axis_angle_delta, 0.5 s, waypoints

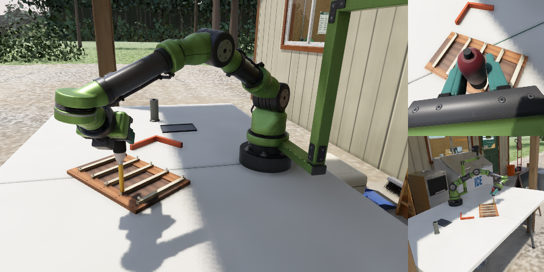R 435 127 155, -25 -80 -54, -95 30 0, 35. Camera 393 787 382, -22 -92 -33, -97 22 2

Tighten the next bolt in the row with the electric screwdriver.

position: -0.1 0.0 -0.4; rotation: -0.56 0.52 -0.64 0.1; gripper: 2.5
